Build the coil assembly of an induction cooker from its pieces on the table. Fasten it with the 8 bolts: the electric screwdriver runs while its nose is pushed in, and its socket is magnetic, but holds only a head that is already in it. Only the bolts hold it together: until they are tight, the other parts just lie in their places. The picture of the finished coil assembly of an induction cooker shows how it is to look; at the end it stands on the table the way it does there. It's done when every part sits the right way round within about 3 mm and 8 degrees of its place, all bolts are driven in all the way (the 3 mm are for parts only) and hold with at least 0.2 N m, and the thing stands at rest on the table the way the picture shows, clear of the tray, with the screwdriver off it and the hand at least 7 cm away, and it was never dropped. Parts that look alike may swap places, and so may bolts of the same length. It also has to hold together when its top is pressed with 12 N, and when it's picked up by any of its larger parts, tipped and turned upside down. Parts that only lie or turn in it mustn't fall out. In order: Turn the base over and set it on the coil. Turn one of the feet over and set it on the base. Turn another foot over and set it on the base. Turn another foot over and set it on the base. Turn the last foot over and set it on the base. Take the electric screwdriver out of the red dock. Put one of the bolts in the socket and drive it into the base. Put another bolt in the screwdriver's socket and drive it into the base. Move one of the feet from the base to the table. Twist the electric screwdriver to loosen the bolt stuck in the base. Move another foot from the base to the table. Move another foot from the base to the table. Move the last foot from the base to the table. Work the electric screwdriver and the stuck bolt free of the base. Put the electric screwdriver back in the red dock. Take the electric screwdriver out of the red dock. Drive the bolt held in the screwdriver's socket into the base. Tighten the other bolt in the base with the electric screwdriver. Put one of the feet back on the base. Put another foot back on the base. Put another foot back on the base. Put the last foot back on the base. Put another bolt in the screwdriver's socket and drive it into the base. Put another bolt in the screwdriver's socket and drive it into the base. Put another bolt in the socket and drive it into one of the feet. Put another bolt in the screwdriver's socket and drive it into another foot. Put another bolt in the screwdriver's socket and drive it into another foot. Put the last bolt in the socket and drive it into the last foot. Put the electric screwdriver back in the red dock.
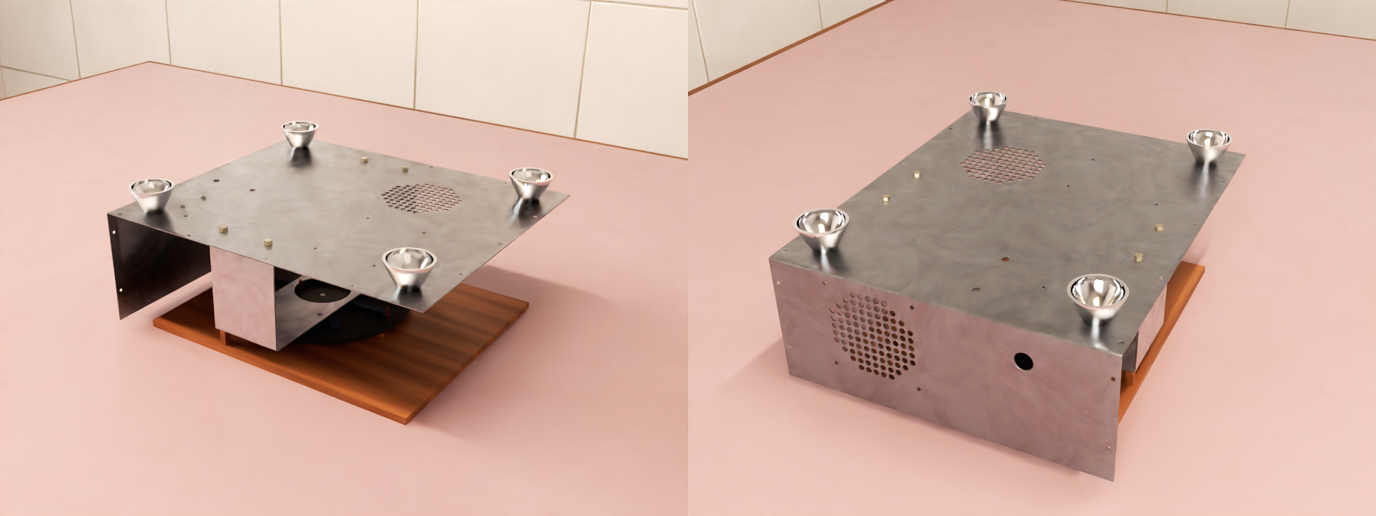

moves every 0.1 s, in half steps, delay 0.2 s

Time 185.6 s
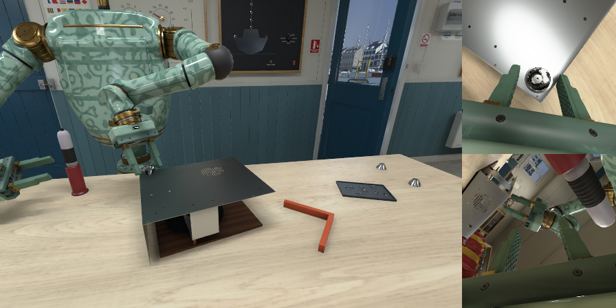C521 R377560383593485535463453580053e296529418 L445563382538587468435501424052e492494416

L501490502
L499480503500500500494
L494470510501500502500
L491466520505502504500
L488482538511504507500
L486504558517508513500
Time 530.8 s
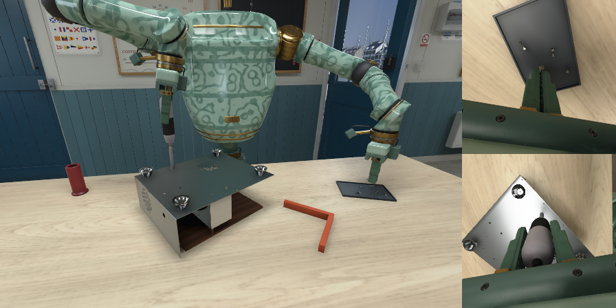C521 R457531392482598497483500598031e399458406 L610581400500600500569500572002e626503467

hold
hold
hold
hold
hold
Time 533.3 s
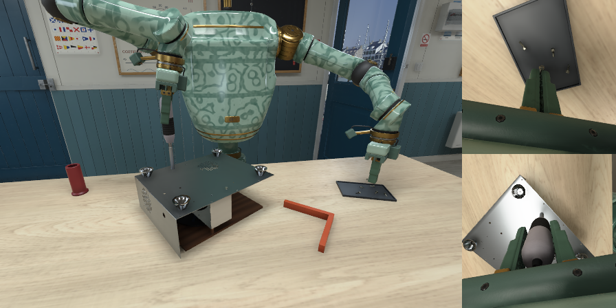C521 R457531392482598497483500598031e399458406 L610581400500600500569500572002e626503467

hold
hold
hold
hold
hold
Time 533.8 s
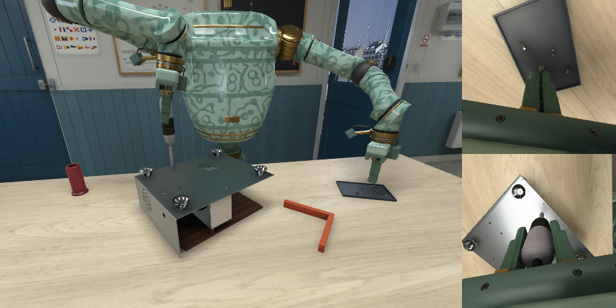C521 R457531392482598497483500598031e399458406 L610581400500600500569500572002e626503467

hold
hold
hold
hold
hold
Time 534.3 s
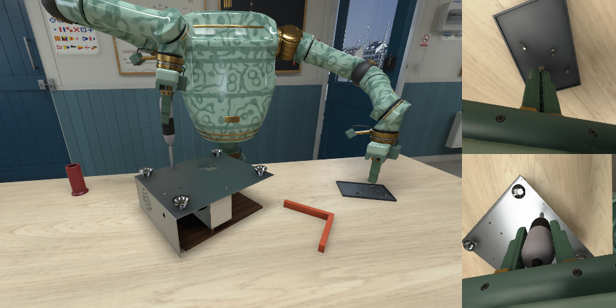C521 R457531392482598497483500598031e399458406 L610581400500600500569500572002e626503467

hold
hold
hold
hold
hold
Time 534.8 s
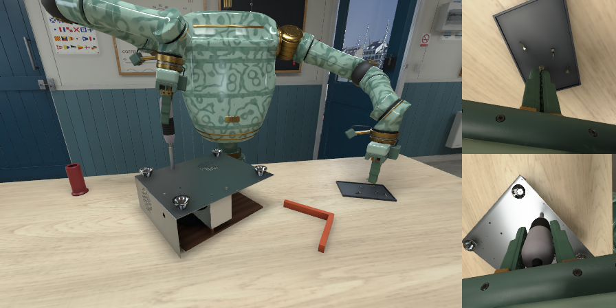C521 R457531392482598497483500598031e399458406 L610581400500600500569500572002e626503467

hold
hold
hold
hold
hold
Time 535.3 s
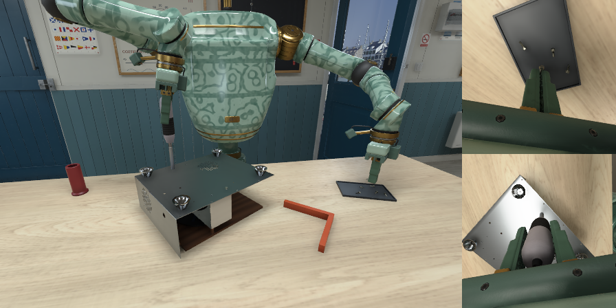C521 R457531392482598497483500598031e399458406 L610581400500600500569500572002e626503467

hold
hold
hold
hold
hold
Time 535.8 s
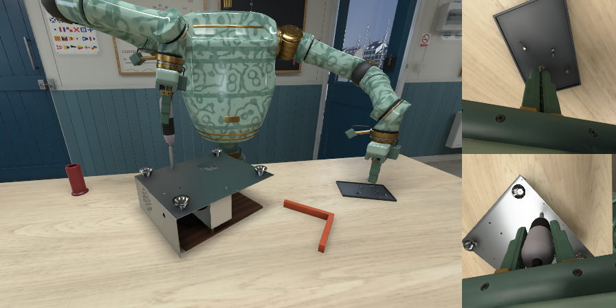C521 R457531392482598497483500598031e399458406 L610581400500600500569500572002e626503467

hold
hold
hold
hold
hold
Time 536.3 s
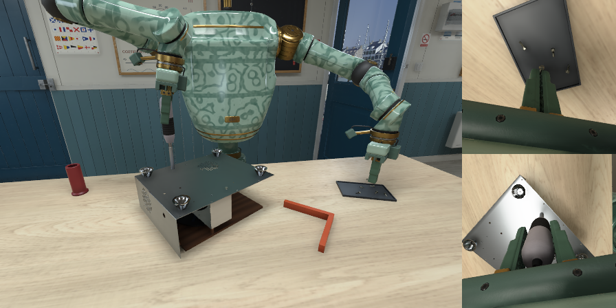C521 R457531392482598497483500598031e399458406 L610581400500600500569500572002e626503467

hold
hold
hold
hold
hold
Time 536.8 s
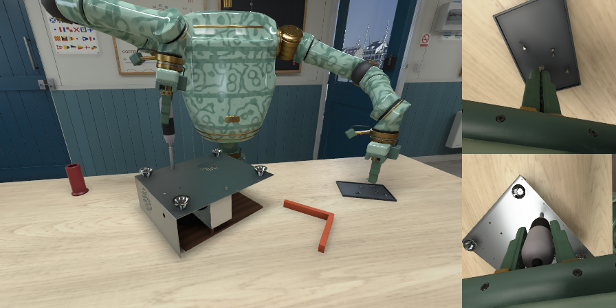C521 R457531392482598497483500598031e399458406 L610581400500600500569500572002e626503467

hold
hold
hold
hold
hold
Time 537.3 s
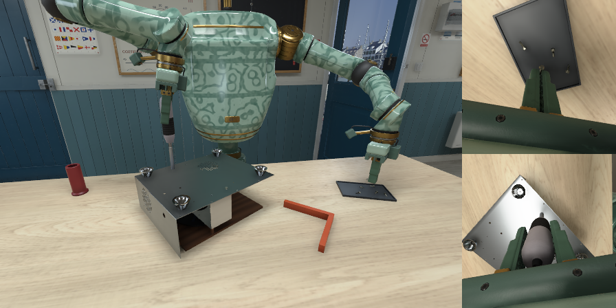C521 R457531392482598497483500598031e399458406 L610581400500600500569500572002e626503467

hold
hold
hold
hold
hold
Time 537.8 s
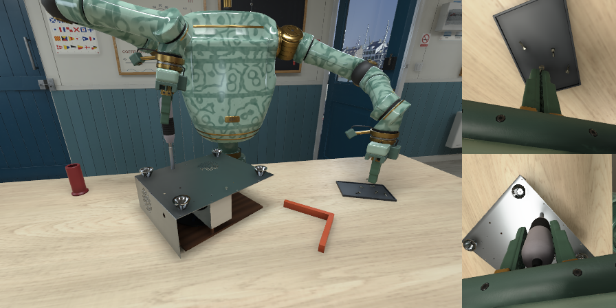C521 R457531392482598497483500598031e399458406 L610581400500600500569500572002e626503467

hold
hold
hold
hold
hold
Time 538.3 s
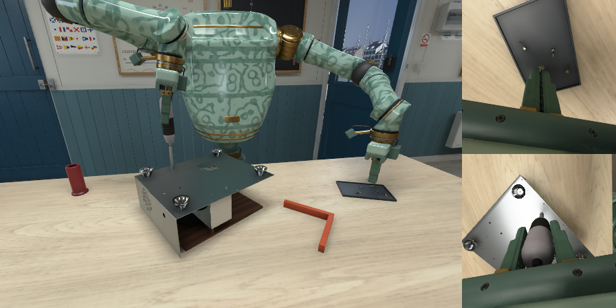C521 R457531392482598497483500598031e399458406 L610581400500600500569500572002e626503467

hold
hold
hold
hold
hold
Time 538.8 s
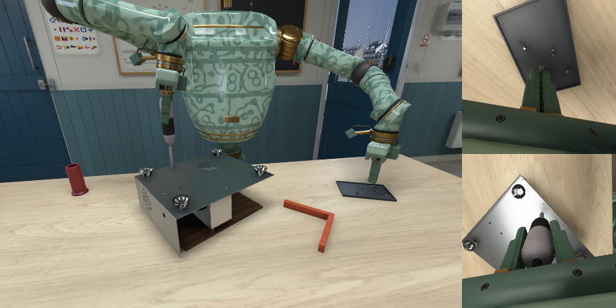C521 R457531392482598497483500598031e399458406 L610581400500600500569500572002e626503467

hold
L496496500
L487490501501498502500
L471482501501496506500
L446472500504494511500
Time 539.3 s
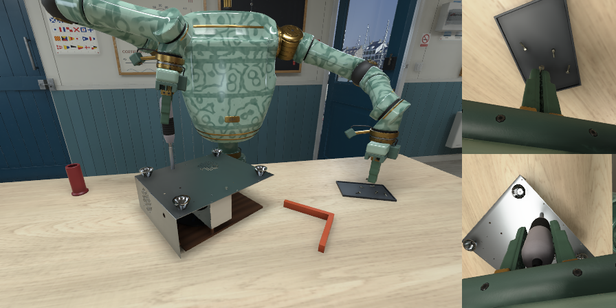C521 R457531392482598497483500598031e399458406 L608580400499600500568501573002e626503466

L423464500505492516500
L407462500506492518500
L398464498506490518500
L396470494507490519500
L398474493509490518500
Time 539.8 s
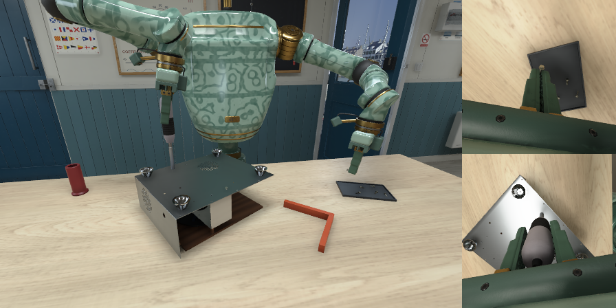C521 R457531392482598497483500598031e399458406 L587572399486599503562506578002e625503462

L399478495509490518500
L396478497507490519500
L393480496507490519500
L390480496509490518500
L391482493509490518500
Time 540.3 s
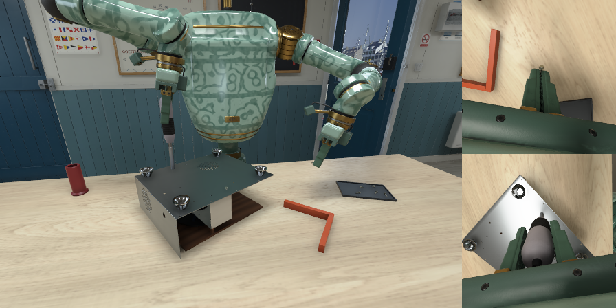C521 R457531392482598497483500598031e399458406 L558565397468595508553510584002e617506452

L391484493509490518500
L389488494509492518500
L388490495509492515500
L387490498509490515500
L389490501509490518500
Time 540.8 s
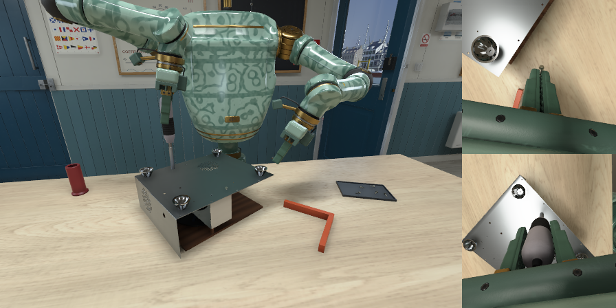C521 R457531392482598497483500598031e399458406 L527562395453587513543510590002e604511440

L390490503509490518500e438530479
L393490501510492517500
L391488497510492517500
L392486495510492517500
L397488496510492517500
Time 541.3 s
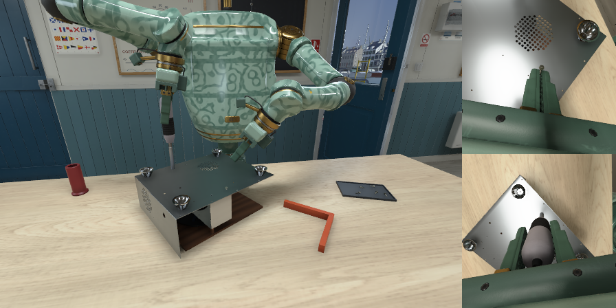C521 R457531392482598497483500598031e399458406 L493559395437576518534506594002e586517432

L400490497510490517500
L405490494509492515500
L420494494507494512500
L441510495505494509500
L466524497503496505500
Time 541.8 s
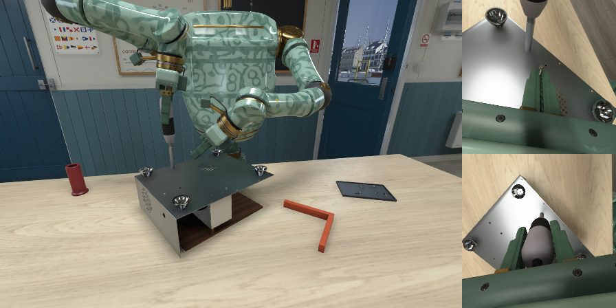C521 R457531392482598497483500598031e399458406 L470556393427565521528501596002e566520428

L486530499
L498524501
L501512502
hold
hold
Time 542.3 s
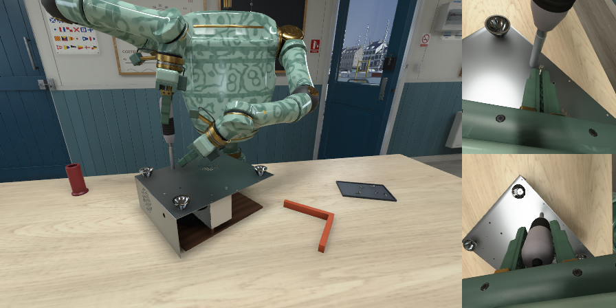C521 R457531392482598497483500598031e399458406 L465562393425563520526500596002e560523430

L501500502
hold
hold
hold
L500502500
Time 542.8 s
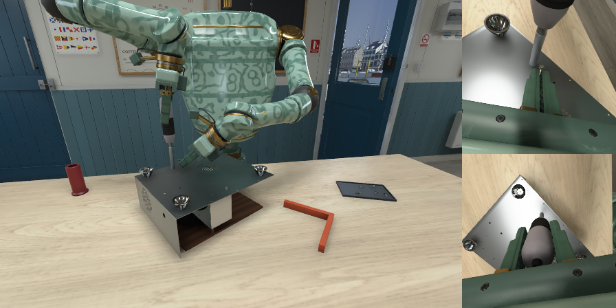C521 R457531392482598497483500598031e399458406 L465562393425563520526500596002e560523430

L500508500
L500512500
L500514500
L501516502
L501518502
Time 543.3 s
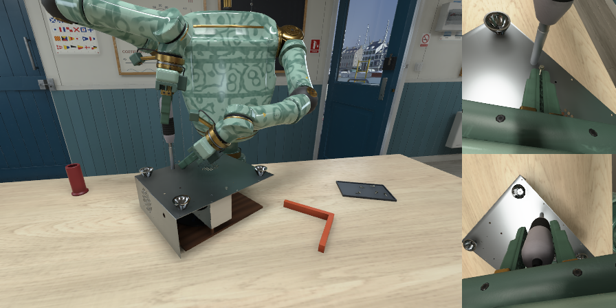C521 R457531392482598497483500598031e399458406 L465564393425563521527500596002e559523430

hold
L501520502
hold
hold
hold
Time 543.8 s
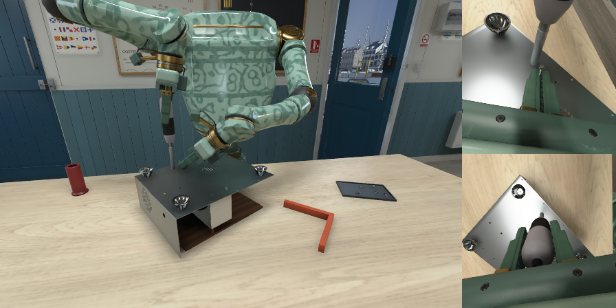C521 R457531392482598497483500598031e399458406 L465564393424562521526500596002e559523430

L501518502
hold
hold
L501520502
hold
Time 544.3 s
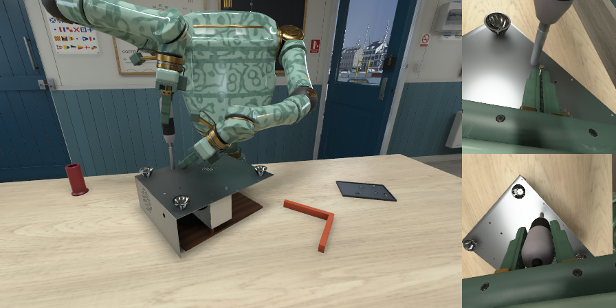C521 R457531392482598497483500598031e399458406 L465564393424562521526500596002e559523430

hold
L501518502
hold
L501520502
hold
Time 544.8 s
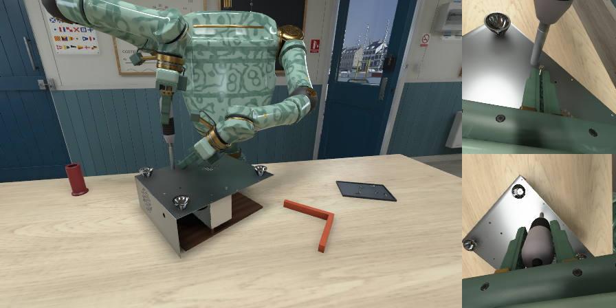C521 R457531392482598497483500598031e399458406 L465564393424562521526500596002e559523430

hold
hold
hold
hold
hold
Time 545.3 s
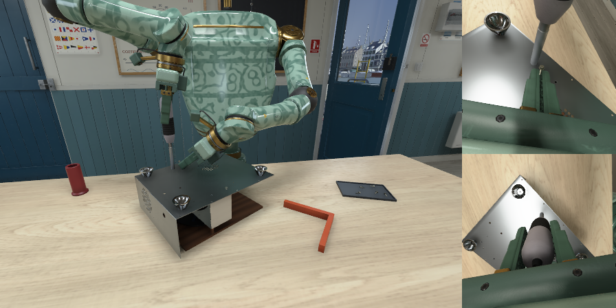C521 R457531392482598497483500598031e399458406 L465564393424562521527500596002e559523430

hold
hold
hold
hold
hold
